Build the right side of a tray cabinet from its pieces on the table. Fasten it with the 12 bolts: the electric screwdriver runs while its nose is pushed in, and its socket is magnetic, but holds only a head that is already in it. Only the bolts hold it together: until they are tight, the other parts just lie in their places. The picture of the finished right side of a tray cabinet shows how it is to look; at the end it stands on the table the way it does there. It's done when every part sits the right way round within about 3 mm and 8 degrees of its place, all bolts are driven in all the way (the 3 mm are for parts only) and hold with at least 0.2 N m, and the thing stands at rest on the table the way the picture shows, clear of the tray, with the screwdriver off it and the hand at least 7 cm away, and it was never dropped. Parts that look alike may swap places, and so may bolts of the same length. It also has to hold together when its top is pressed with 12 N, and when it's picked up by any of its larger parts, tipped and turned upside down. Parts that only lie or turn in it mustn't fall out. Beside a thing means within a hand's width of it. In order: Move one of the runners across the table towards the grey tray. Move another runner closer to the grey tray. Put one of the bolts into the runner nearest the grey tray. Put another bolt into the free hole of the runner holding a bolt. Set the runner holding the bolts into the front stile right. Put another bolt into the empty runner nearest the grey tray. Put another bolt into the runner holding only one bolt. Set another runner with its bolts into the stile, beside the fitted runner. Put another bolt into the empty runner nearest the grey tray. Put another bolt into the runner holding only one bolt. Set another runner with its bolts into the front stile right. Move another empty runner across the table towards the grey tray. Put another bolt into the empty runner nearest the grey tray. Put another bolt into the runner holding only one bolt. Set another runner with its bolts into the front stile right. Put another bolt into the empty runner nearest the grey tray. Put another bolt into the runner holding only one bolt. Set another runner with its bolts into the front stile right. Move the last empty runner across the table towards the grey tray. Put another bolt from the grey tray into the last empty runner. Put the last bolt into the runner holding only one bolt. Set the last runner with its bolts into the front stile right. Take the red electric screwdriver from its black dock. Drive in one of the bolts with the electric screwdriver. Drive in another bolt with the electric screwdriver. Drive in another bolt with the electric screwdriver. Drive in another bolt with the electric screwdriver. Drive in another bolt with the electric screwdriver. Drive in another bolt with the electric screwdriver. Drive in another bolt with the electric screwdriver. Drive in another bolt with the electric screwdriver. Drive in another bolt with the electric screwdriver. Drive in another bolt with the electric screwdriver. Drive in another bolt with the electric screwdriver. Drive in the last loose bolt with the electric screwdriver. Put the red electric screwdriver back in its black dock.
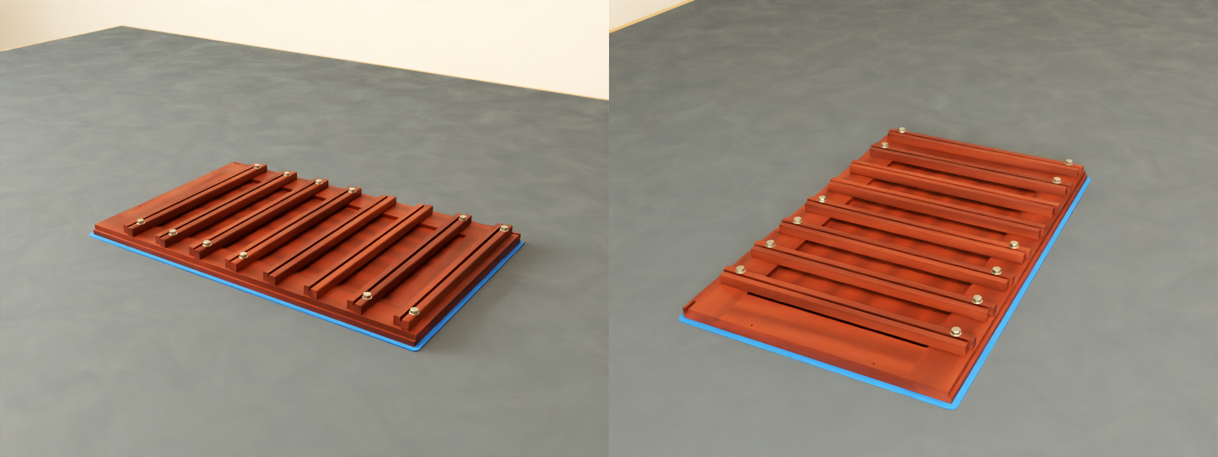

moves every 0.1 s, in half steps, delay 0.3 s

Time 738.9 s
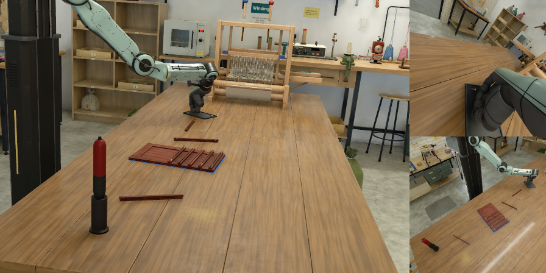C516 R497644836499600498466502594000t523549628i525565630m508554576r487552567e436577772

hold
R500494497
R500484492500502500500
R502480476500506500500
R503480451500510503500
R506482428500514506500
R508482415498518507500
R506486408497518508500i500495498
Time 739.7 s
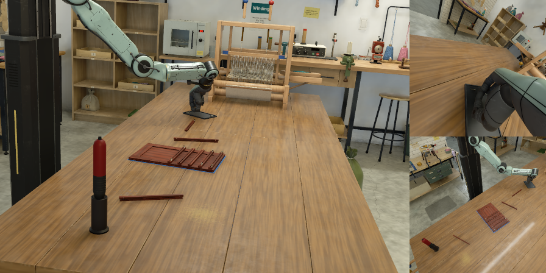C516 R497641834500600498468502595000t523549628i525565630m508554576r487552567e434579770

R502494407500518508500
R502498407500518508500
R502498407497518508500
R504498405497520508500
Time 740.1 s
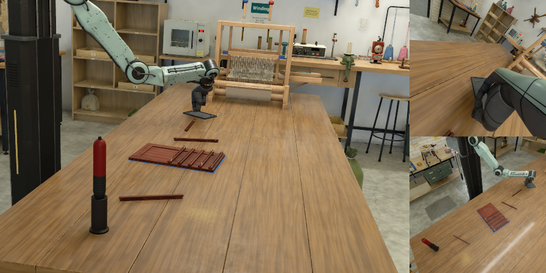C516 R499637816495600498480501598000t523549628i525565630m508554576r487552567e431584761

R499502404498520507500
R497506404498518507500
R495508405498518507500
R497510407500518508500
